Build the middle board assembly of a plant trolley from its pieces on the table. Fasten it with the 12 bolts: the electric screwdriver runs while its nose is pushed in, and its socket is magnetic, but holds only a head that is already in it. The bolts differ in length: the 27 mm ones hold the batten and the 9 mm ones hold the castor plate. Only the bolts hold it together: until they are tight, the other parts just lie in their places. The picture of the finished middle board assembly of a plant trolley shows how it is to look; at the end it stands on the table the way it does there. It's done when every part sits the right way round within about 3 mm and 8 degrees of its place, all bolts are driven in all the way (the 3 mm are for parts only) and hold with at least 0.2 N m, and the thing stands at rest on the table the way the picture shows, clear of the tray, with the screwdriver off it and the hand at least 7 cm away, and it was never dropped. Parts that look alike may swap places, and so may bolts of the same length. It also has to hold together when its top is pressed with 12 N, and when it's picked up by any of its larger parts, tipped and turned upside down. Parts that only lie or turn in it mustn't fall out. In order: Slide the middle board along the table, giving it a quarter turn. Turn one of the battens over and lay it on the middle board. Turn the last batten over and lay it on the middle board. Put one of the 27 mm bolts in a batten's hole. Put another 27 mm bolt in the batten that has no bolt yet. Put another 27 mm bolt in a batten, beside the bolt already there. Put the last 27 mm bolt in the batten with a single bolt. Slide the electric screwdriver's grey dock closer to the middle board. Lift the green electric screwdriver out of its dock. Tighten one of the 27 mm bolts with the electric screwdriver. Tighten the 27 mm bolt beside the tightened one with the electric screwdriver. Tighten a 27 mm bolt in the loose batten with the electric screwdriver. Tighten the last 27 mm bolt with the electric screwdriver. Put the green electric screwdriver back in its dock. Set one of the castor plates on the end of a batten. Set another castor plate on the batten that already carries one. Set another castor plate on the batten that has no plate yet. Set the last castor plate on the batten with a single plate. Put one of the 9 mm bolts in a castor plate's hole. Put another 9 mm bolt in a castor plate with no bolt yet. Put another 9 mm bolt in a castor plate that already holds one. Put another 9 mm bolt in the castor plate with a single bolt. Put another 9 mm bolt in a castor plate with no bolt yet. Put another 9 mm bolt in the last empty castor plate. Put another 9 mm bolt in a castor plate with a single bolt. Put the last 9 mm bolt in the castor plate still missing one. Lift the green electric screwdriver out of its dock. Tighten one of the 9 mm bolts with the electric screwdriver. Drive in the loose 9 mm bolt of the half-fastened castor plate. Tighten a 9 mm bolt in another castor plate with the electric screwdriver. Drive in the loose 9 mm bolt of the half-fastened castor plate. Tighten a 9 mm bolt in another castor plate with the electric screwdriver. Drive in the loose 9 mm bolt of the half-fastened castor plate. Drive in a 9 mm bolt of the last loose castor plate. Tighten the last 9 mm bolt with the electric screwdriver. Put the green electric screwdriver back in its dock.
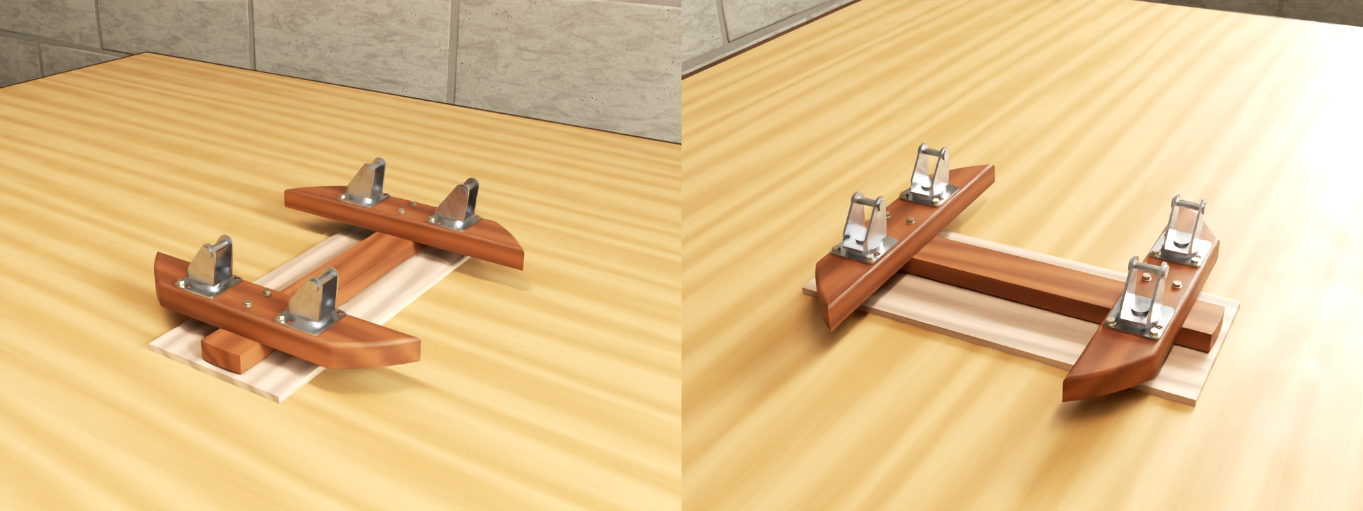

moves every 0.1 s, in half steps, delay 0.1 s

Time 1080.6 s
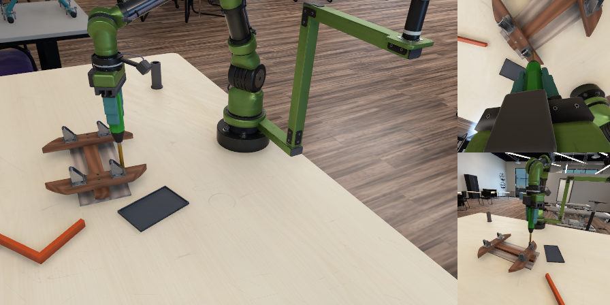C532 R435620475501600500504500600034e499542513

hold
hold
hold
hold
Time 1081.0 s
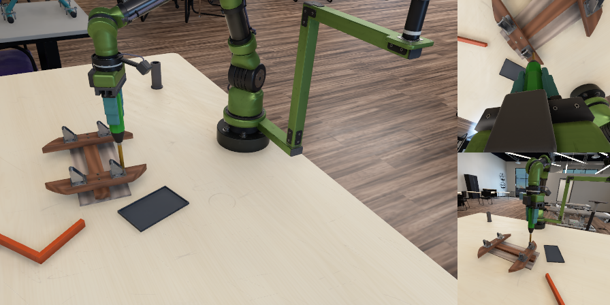C532 R435620475501600500504500600034e499542513

hold
hold
R501508498
hold
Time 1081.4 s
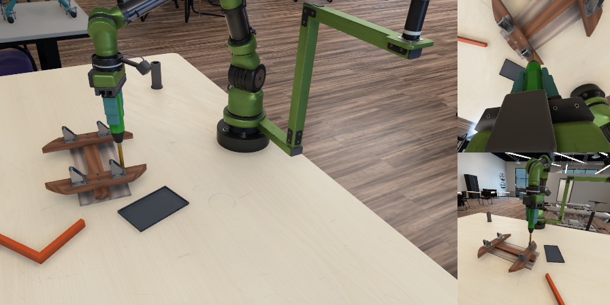C532 R435621475501600500504500600034e499542513

hold
R500506500
hold
hold
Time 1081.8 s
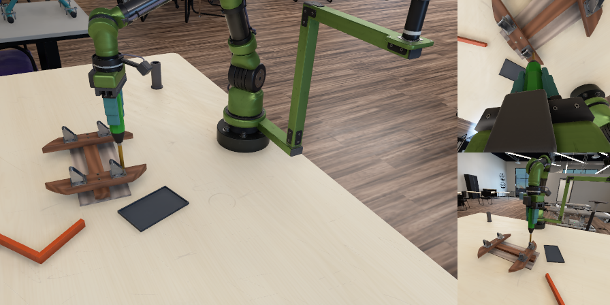C532 R435621475501600500503500600034e499542513

hold
hold
hold
R500508500
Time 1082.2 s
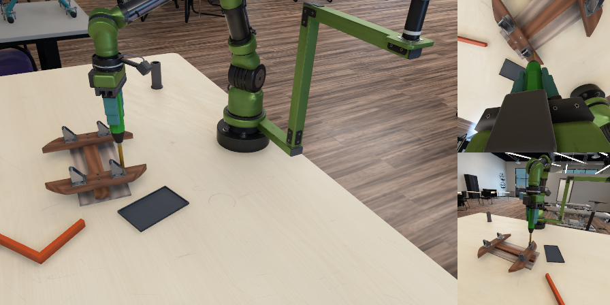C532 R435621475501600500504500600034e499542513

hold
hold
hold
hold
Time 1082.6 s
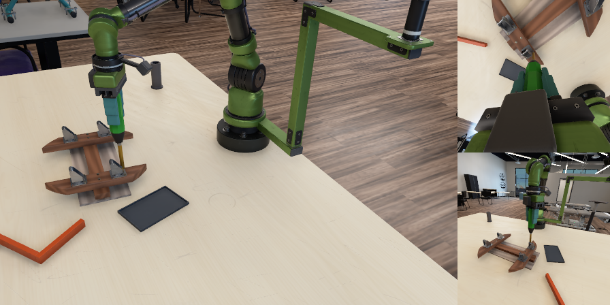C532 R435621475501600500504500600034e499542513

hold
hold
hold
hold
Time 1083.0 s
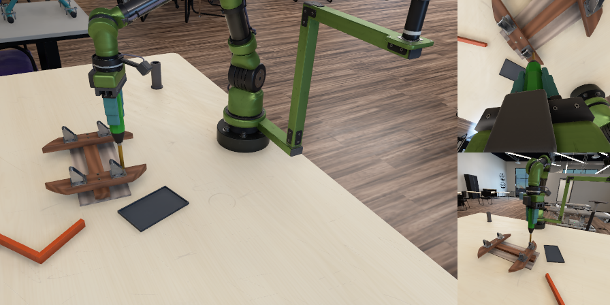C532 R435621475501600500504500600034e499542513

hold
hold
hold
hold
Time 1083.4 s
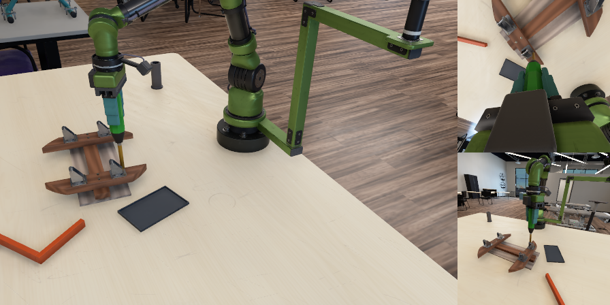C532 R435621475501600500504500600034e499542513

hold
hold
hold
hold
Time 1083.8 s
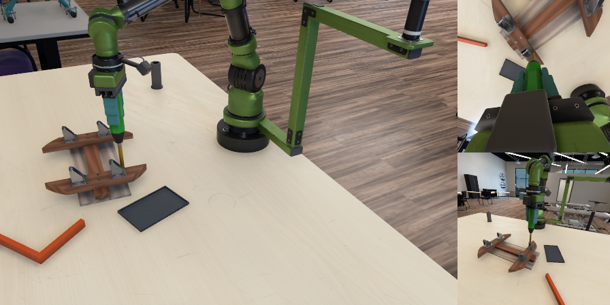C532 R435621475501600500504500600034e499542513

hold
hold
hold
hold
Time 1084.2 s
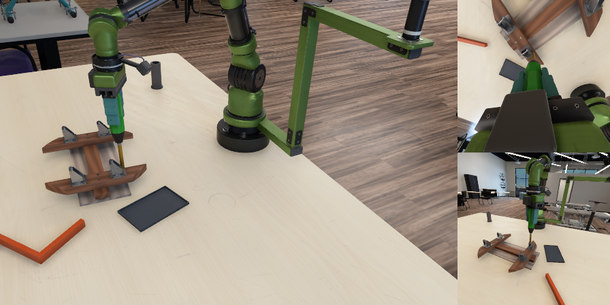C532 R435621475501600500504500600034e499542513

hold
hold
hold
hold
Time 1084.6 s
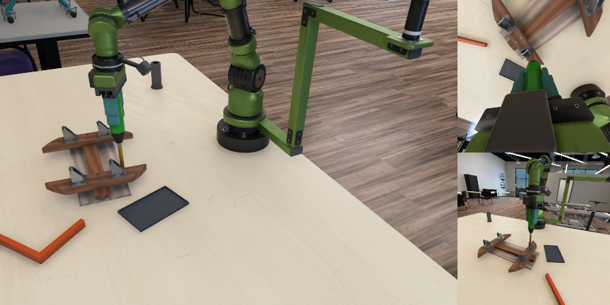C532 R435621475501600500504500600034e499542513

hold
hold
hold
hold
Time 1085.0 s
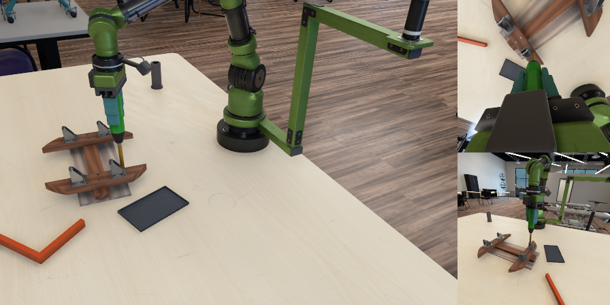C532 R435621475501600500504500600034e499542513

hold
hold
hold
hold
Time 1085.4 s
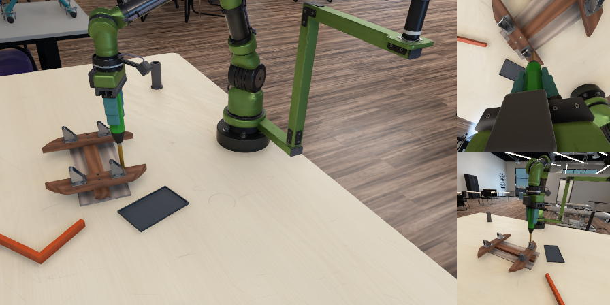C532 R435621475501600500504500600034e499542513

hold
hold
hold
hold
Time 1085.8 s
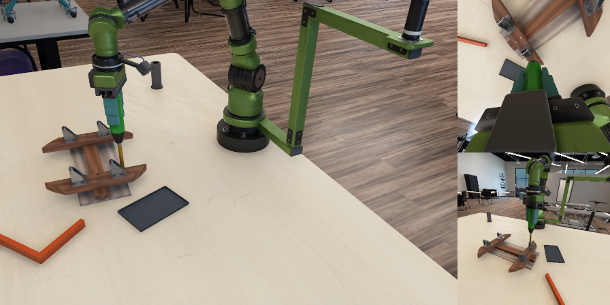C532 R435621475501600500504500600034e499542513

hold
hold
hold
hold
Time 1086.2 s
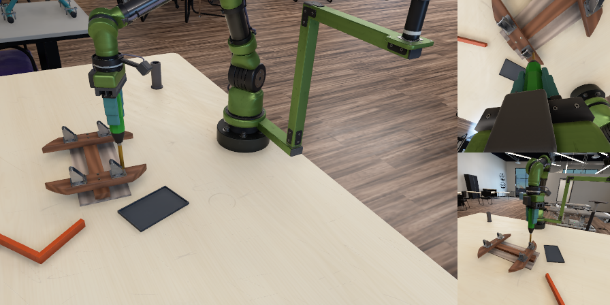C532 R435621475501600500504500600034e499542513

hold
hold
hold
hold
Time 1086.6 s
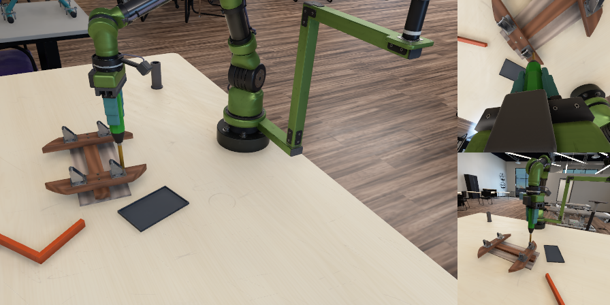C532 R435621475501600500504500600034e499542513

hold
hold
hold
hold
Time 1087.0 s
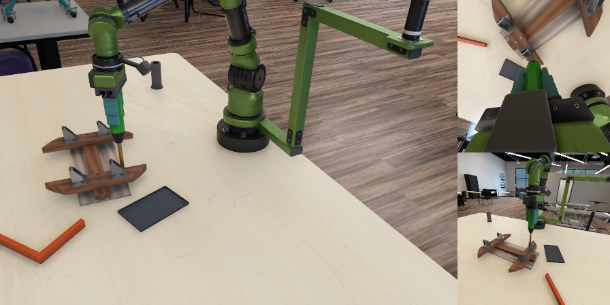C532 R435621475501600500504500600034e499542513

hold
hold
hold
hold
